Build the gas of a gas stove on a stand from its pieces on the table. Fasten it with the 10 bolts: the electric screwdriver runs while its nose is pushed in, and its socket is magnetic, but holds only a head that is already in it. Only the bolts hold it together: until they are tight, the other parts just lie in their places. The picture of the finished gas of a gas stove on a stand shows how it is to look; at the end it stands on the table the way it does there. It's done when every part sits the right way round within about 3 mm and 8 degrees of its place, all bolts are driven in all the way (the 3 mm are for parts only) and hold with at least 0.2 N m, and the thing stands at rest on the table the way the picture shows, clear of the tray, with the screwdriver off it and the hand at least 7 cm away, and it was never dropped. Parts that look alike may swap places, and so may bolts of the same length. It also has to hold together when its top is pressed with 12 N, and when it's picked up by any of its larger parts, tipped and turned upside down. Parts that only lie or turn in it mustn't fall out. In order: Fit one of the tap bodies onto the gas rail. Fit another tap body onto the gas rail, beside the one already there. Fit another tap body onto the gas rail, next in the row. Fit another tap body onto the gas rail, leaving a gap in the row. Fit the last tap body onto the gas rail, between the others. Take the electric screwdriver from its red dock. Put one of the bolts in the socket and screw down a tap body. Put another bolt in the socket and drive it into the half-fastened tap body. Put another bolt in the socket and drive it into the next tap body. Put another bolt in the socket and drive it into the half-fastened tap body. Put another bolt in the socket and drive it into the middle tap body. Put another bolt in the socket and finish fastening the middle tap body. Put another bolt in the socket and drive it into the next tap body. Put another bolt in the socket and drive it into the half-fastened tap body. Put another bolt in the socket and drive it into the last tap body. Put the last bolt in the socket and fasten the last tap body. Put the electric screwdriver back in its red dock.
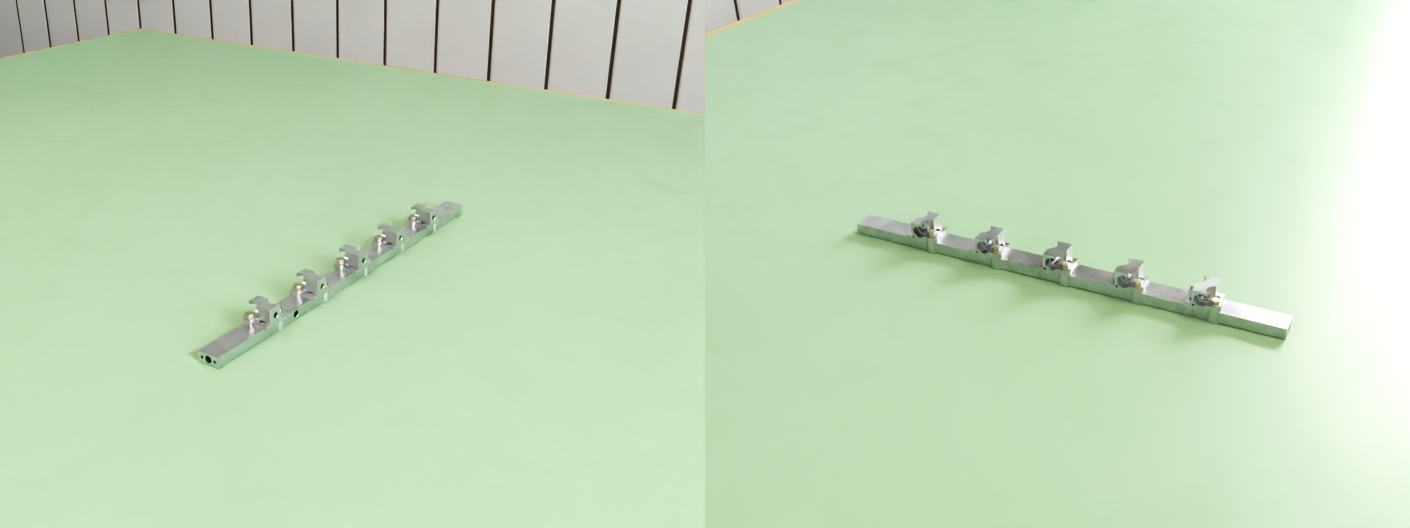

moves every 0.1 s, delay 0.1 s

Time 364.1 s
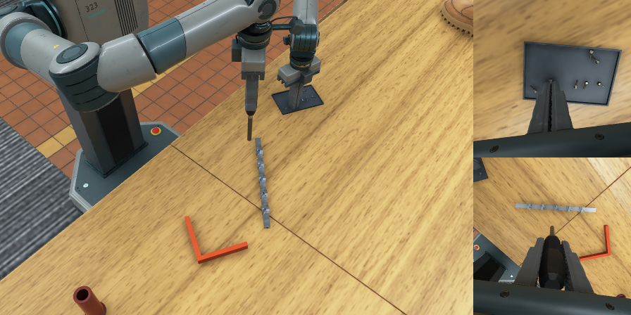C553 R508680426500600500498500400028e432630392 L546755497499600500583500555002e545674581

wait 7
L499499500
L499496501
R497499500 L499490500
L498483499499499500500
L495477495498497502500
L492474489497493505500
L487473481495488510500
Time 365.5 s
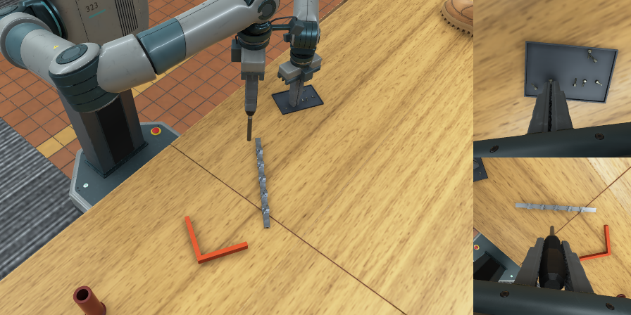C553 R508680426500600500498500400028e432630392 L546751497499600500583501556002e545673582

R498499500 L482476472493482515500
L478479464491477520500e502501489
L475482458491473524500
L474483454492471526500
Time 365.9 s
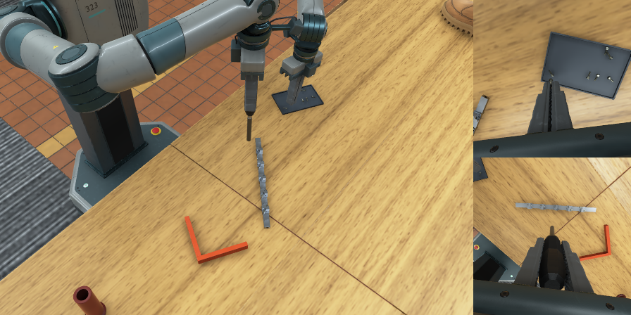C553 R508681426500600500498500400028e432630392 L542744490487599492572515568002e545672580

L474484451493470528500
L474484450494471530500
L476484450495472531500
L476484451497473532500
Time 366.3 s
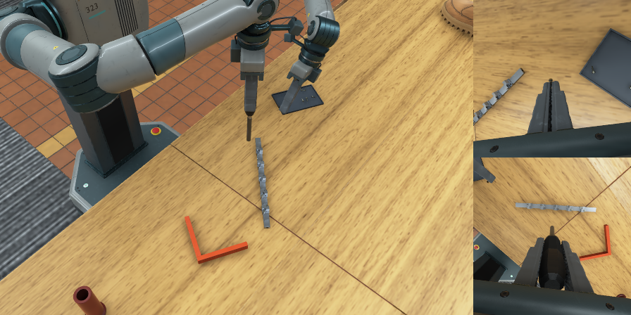C553 R508681426500600500498500400028e432630392 L534739476464591477541537583002e546675575

L476483453499474533500
L476482453501475535500e498522476
L477481453502477536500
L477480454503479537500
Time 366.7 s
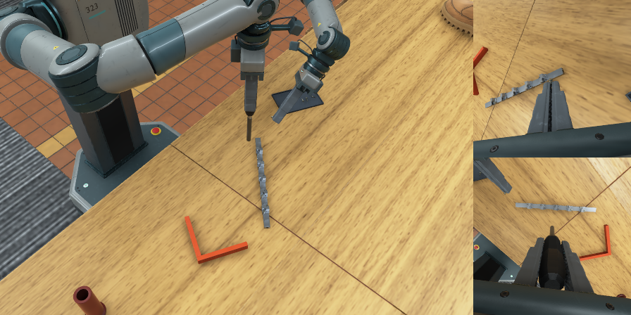C553 R508681426500600500498500400028e432630392 L527735461444574463502546589002e546681569

L478479454504481537500
L477479455506483538500
L477479456507485538500
L477479457507487538500
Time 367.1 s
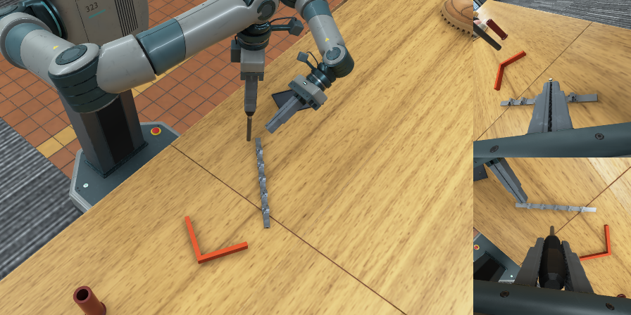C553 R508681426500600500498500400028e432630392 L521729447428550452466536587002e544689561

L478480458507489537500e490529467
L479480462507491533500
L481482468506494527500
L483485475504496519500
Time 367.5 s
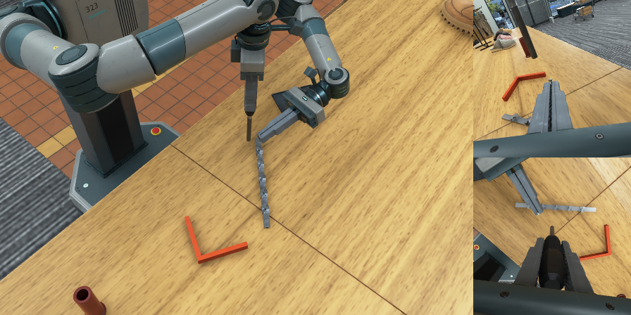C553 R508681426500600500498500400028e432630392 L515723434420524445446512583002e542697552

L486488483
L490491490501499506500
hold
L496497498
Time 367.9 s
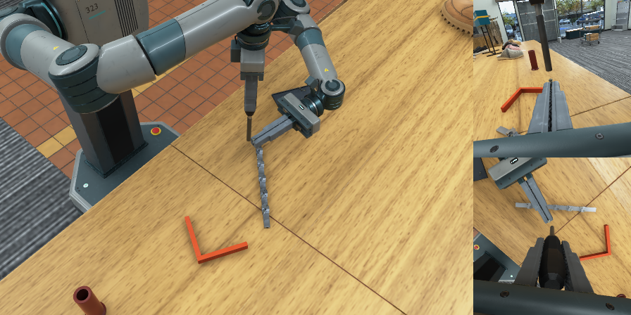C553 R508681426500600500498500400028e432630392 L511720428419513443442500582002e540701547

hold
hold
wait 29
L497498500
L494498497
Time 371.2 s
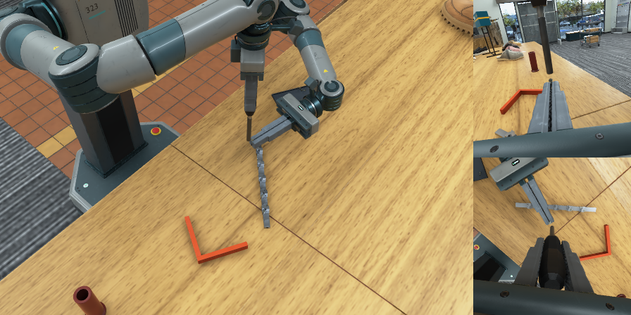C553 R508681426500600500498500400028e432630392 L510719427419512443442499582002e540701547

L492497495499499501500
L492495495
L494495497
hold
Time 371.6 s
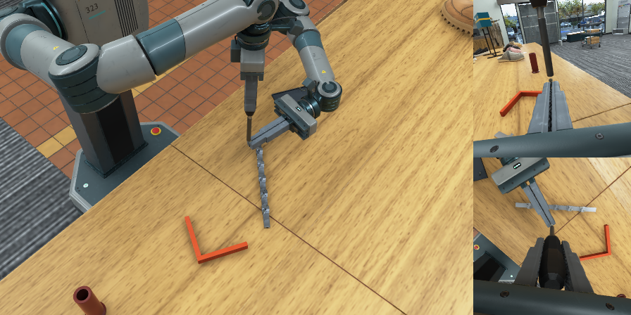C553 R508681426500600500498500400028e432630392 L508719426419511442442499581002e540701546

L498497500
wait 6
R498500500
R498500501
R499501501
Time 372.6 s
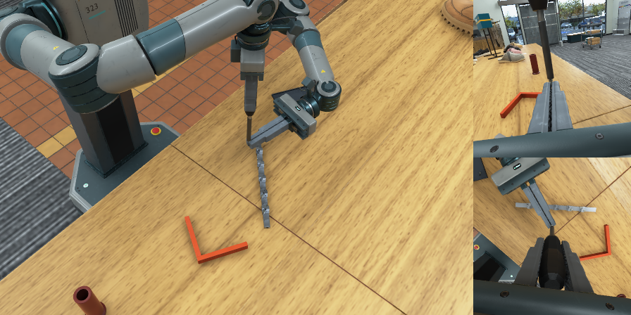C553 R508681426500600500498500400028e432630392 L508718426419510442442499581002e540701547

R500501501
R501501500
R500501501
R499501502500500499500
